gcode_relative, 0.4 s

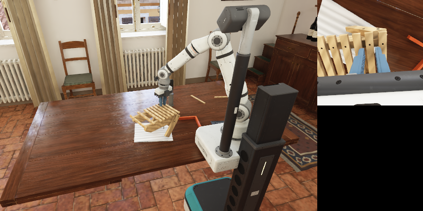R 372 358 180, 7 3 -100, 42 -91 0, 20. Base. Camera -794 689 874, 84 -22 -50, -25 -97 0

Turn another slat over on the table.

G91 G1 X13.6 Y-38.4 Z22.6 A0.0 B0.0 C2.8 S50.0
